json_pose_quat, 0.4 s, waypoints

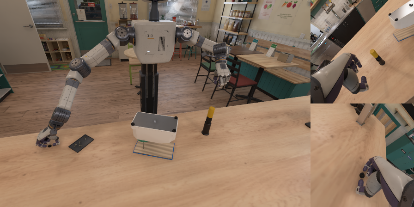R 475 -697 -5, 0 -1 -100, 1 -100 1, 17, tips 17 24 106, 17 69 107, 7 43 74, -10 40 66, -21 39 60. L 470 299 272, 1 0 -100, -98 18 -1, 18, tips 17 -24 107, 17 -70 108, 6 -43 74, -10 -40 66, -21 -39 59. Base. Camera 1192 -284 687, -81 22 -55, 25 97 2
{"right": {"position": [0.475, -0.697, -0.005], "rotation": [0.005, 1.000, 0.004, 0.000], "gripper": 0.017, "thumb": [0.017, 0.024, 0.106], "index": [0.017, 0.069, 0.107], "middle": [0.007, 0.043, 0.074], "ring": [-0.010, 0.040, 0.066], "little": [-0.021, 0.039, 0.060]}, "left": {"position": [0.470, 0.299, 0.272], "rotation": [0.004, -0.641, 0.768, -0.002], "gripper": 0.018, "thumb": [0.017, -0.024, 0.107], "index": [0.017, -0.070, 0.108], "middle": [0.006, -0.043, 0.074], "ring": [-0.010, -0.040, 0.066], "little": [-0.021, -0.039, 0.059]}, "base": [0.000, 0.000, 0.000]}

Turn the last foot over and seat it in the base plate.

{"right": {"position": [0.474, -0.697, -0.005], "gripper": 0.010, "thumb": [0.018, 0.029, 0.107], "index": [0.017, 0.064, 0.108]}}
